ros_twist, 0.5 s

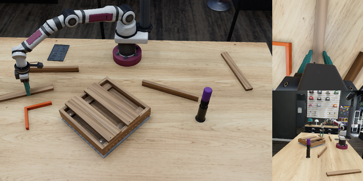R 311 -495 28, 4 -12 -99, -94 -35 0, 37. Camera 1241 123 1080, -67 -4 -74, -5 100 -1

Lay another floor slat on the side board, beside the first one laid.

twist: {linear: {x: -0.022, y: 0.131, z: 0.108}, angular: {x: -0.13, y: 0.63, z: -0.05}}
gripper: {position: 0.027}
